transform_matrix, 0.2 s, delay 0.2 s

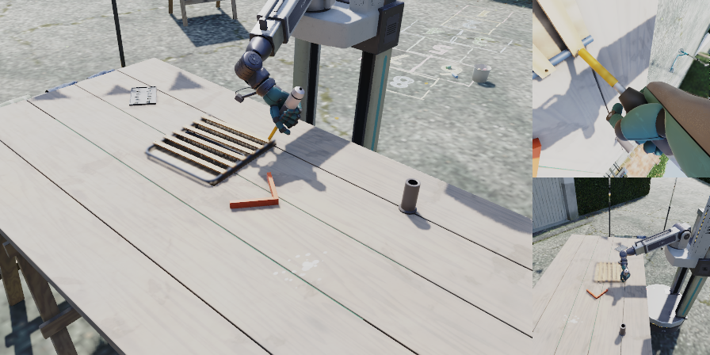R 533 338 102, 45 77 -46, -86 22 -46, 0, tips 36 65 102, 19 31 74, 6 29 74, -8 25 72, -21 28 73. Base. Camera 1573 1208 853, -61 -56 -56, -68 73 1
matrix: 0.253 -0.857 0.448 0.533 -0.602 0.223 0.767 0.338 -0.757 -0.464 -0.460 0.102; gripper: 0.000; thumb: 0.036 0.065 0.102; index: 0.019 0.031 0.074; middle: 0.006 0.029 0.074; ring: -0.008 0.025 0.072; little: -0.021 0.028 0.073
base: 0.000 0.000 0.000

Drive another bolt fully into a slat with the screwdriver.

matrix: 0.224 -0.836 0.501 0.541 -0.611 0.281 0.741 0.318 -0.760 -0.472 -0.448 0.134; thumb: 0.034 0.069 0.100; index: 0.019 0.032 0.057; middle: 0.006 0.030 0.060; ring: -0.009 0.027 0.053; little: -0.018 0.028 0.047
